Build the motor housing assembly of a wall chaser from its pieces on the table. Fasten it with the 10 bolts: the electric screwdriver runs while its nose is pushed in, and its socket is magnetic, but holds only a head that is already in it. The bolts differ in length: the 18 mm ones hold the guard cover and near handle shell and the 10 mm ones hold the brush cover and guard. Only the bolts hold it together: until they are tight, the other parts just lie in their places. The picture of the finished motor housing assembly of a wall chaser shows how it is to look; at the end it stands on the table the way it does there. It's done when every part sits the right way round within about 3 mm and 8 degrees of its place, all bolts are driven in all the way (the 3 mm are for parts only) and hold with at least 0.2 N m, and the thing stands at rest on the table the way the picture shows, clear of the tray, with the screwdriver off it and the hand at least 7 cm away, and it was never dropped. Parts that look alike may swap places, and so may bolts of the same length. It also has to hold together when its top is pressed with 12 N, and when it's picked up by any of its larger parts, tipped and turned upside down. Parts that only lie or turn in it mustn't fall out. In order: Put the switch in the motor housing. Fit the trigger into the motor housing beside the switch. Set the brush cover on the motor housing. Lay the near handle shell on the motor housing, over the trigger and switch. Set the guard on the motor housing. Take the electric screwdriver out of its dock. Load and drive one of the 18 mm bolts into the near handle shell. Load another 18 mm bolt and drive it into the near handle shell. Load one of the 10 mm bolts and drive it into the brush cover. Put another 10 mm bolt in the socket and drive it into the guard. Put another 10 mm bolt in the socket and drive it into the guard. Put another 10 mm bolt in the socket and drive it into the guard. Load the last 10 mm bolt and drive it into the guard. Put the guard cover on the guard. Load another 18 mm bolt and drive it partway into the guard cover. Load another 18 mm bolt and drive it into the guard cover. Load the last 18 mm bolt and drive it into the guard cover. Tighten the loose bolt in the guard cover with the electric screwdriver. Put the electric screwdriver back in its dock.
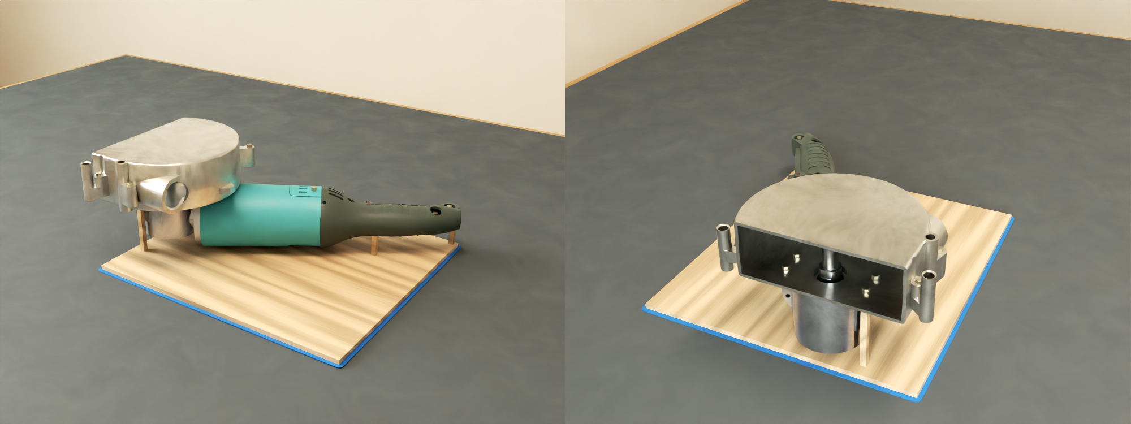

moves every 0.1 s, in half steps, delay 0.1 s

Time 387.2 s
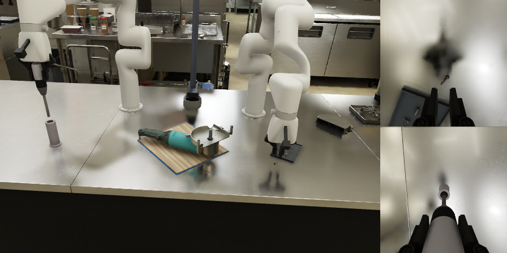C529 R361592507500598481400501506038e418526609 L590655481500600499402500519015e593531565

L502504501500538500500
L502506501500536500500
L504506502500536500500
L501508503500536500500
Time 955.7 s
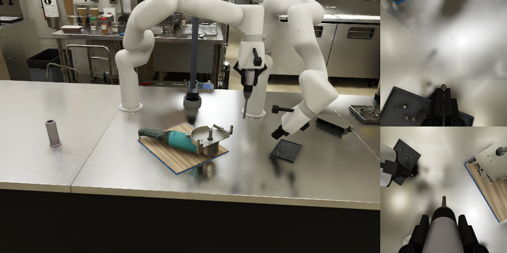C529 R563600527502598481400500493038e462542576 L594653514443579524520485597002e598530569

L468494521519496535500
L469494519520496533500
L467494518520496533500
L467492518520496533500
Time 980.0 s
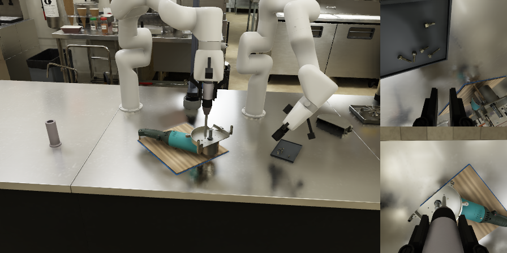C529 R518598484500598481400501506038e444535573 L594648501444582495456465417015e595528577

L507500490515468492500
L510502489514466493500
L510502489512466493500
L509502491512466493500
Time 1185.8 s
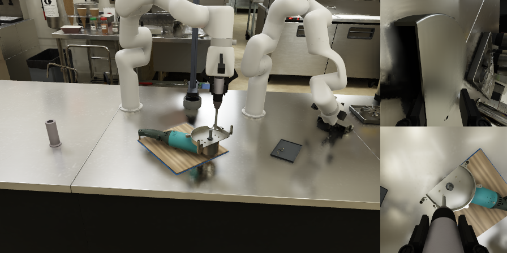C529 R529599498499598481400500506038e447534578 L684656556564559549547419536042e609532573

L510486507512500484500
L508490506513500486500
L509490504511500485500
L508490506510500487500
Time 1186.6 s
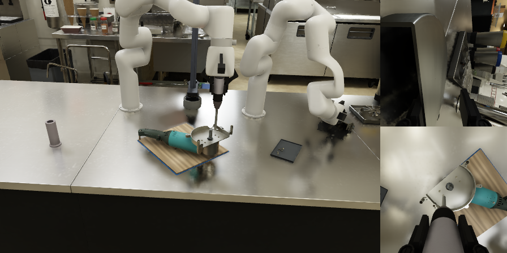C529 R529599498499598481400500506038e447534578 L687652558572541556533409525042e611534567

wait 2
L500500500500500500460
L500500500500500500460
L500500500500500500460
hold
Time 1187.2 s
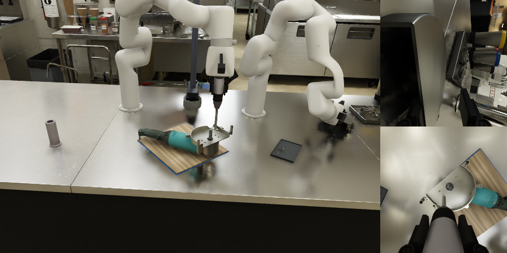C529 R529599498499598481400500506038e447534578 L687652558572541556532409525036e611534567

L500498500500500500464
hold
hold
L500500500
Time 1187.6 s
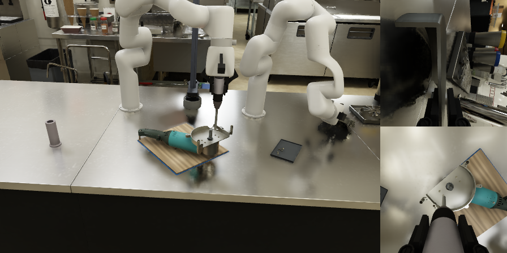C529 R529599498499598481400500506038e447534578 L687651558572541556532409525003e611534567

hold
hold
hold
L498500499499500502500
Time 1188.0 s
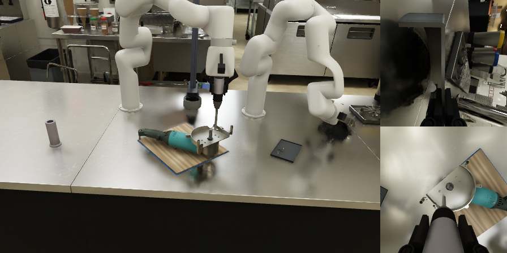C529 R529599498499598481400500506038e447534578 L687651559573540556531408524002e611534567

L498496499
L498490499
L500482500
L501470498
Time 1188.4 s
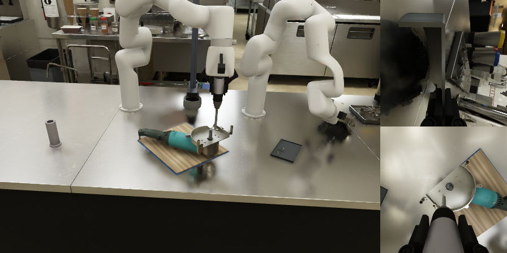C529 R529599498499598481400500506038e447534578 L687649559572541556533409525002e610533569

L500466500
L500468500
L499474502
L500480500
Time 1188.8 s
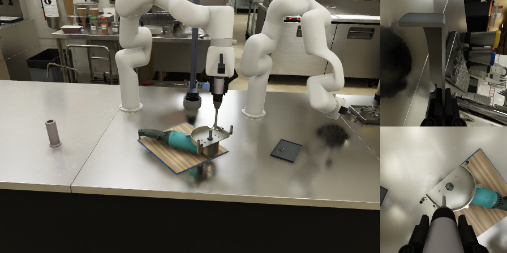C529 R529599498499598481400500506038e447534578 L687643559572541556533409525002e606531573

L500486500
hold
hold
hold
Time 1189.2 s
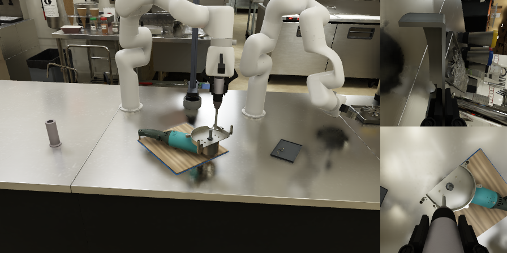C529 R529599498499598481400500506038e447534578 L687642559572541556532409525002e605530574

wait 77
R496496505500502500500 L494498495502498501500
R489494510500508500500 L484496488502494501500
R476488518501514498500 L468492474503488499500
R466482526501522498500 L454490465504480500500
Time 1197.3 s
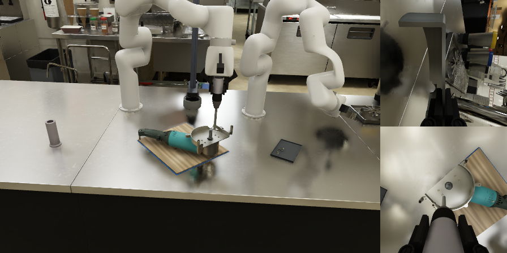C529 R527598499499598481400500509038e445532580 L684641557570541558532409526002e605530573

R453480533500528500500 L440488454506474501500
R444482544502534501500 L426484446506470501500
R441492545500536500500 L414484442506468501500
R439504545500536500500 L412484443508466502500
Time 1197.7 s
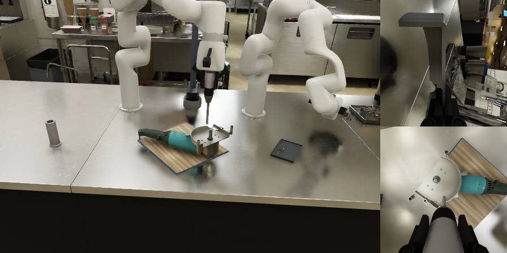C529 R517595507495598482405501530038e438528590 L671638547558539571528408528002e605533565

R444522540501532503500 L412486443508466502500
R453526533501528503500 L413484446508466502500e512534446
R468526525500520500500 L413484451509466500500
R476522518500514500500 L408484451511464501500
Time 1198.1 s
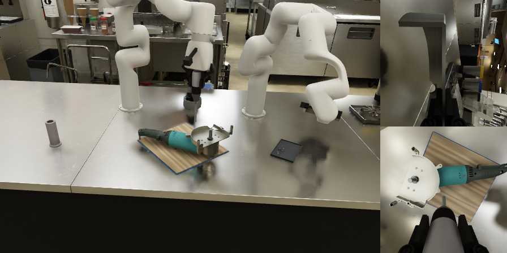C529 R507600515491598483414500551038e433526597 L653635536540536584522407530002e607540554

R487512509500508500500 L406484452511464501500
R496504505 L407482452511466501500
L408480455512466499500
L407480459513466500500
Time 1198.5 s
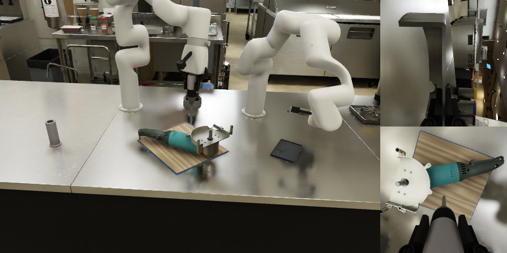C529 R504602517490598483416501555038e432526598 L633632526518531593515405529002e606548544

L403482461513466500500
L401484462513466500500
L401484467513466500500
L402484470513466500500
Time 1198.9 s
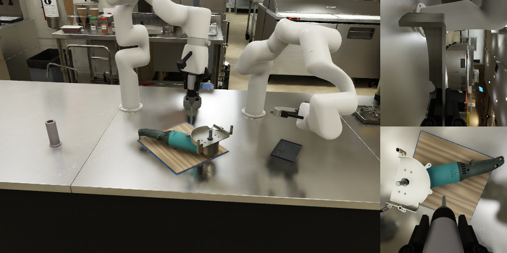C529 R504602517490598483416501555038e432526598 L613628518496523597508403523002e605555536

L401482471513466500500
L398482472515466500500
L401484476515466500500
L397486479515466500500
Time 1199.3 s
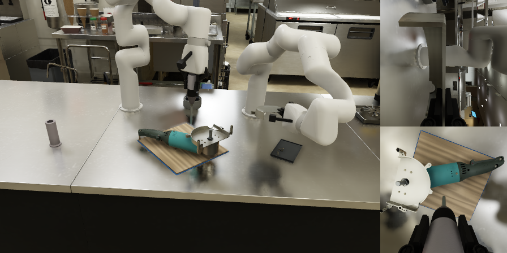C529 R504602517490598483416501555038e432526598 L592624512473515595503401516002e603560533

L397488480515468500500
L397492480515468500500
L407500481515470500500
R500498500 L418504482513472500500
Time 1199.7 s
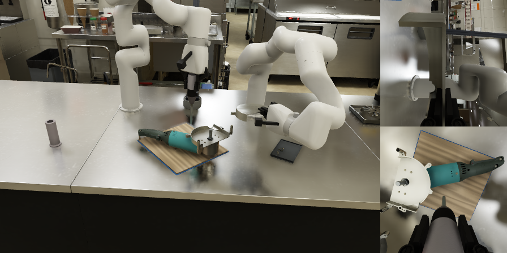C529 R504602517490598483416501555038e432526598 L571623508453505588500400506002e601560532

L438506486511480501500
L458504491508486502500
L478502496
hold
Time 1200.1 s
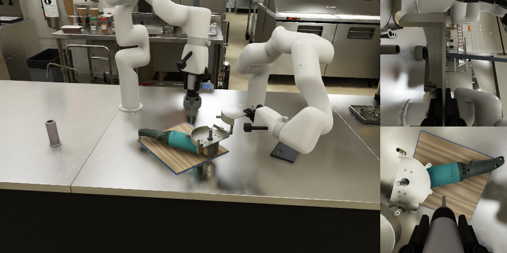C529 R504602517490598483416501555038e432526598 L559623505443500582500400500002e600560532

L498500499500498500500
hold
hold
hold
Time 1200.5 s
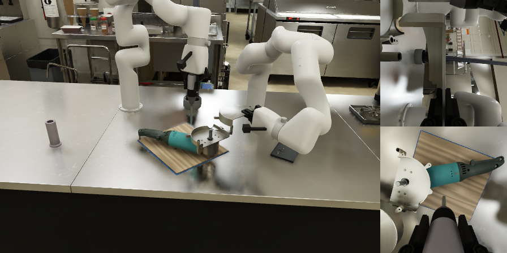C529 R504602517490598483416501555038e432526598 L559624505442500581500400500002e600560532

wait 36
L496500498
L493500497
L482500492
L473500487
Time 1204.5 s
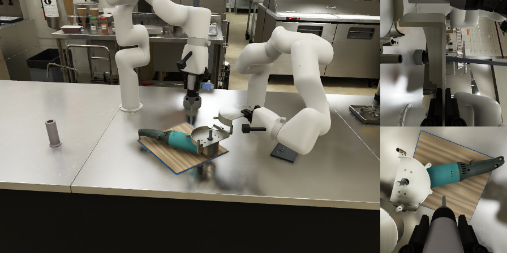C529 R504602517490598483416501555038e432526598 L557624504442500581500400500002e599561531

L462500482
L455500479
L449500476
L449500476501498503500
